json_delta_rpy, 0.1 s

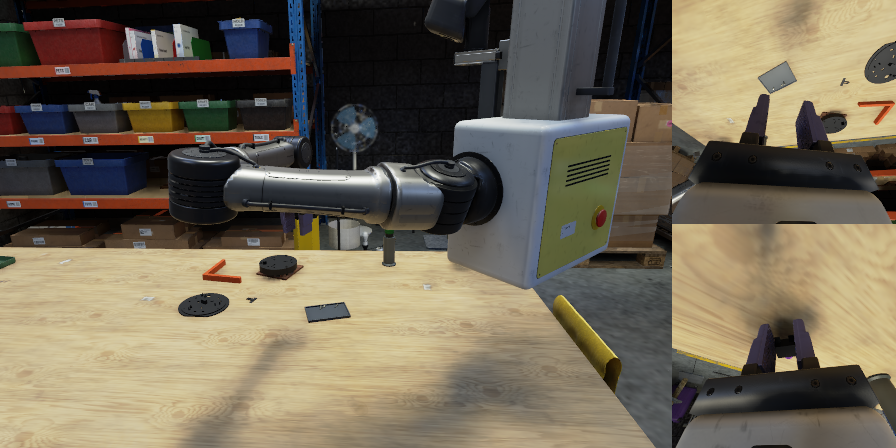R 399 -336 27, 2 0 -100, -6 100 0, 25. L 393 303 278, 0 -4 -100, 91 42 -1, 35. Base. Camera -418 776 583, 77 -56 -31, -59 -81 -3

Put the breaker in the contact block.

{"right": {"position": {"x": 4.9, "y": 14.1, "z": 8.6}, "rotation": {"roll": 0.6, "pitch": -2.7, "yaw": 2.7}, "grip": 0.00}, "left": {"position": {"x": 9.0, "y": -20.3, "z": -4.0}, "rotation": {"roll": -1.5, "pitch": -0.6, "yaw": -3.5}}}
